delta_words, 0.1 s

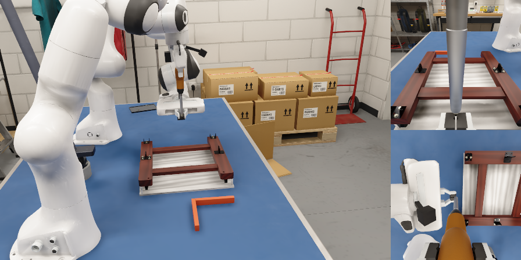R -68 294 1307, 4 100 1, 11 1 -99, 35. L -70 478 1321, 11 25 -96, -99 0 -11, 2. Camera 618, -1 38 93, 100 3 0

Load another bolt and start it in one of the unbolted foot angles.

R left 1 down 6 near 1 tipaway 0 close 35 L up 1 tipaway 0 close 2
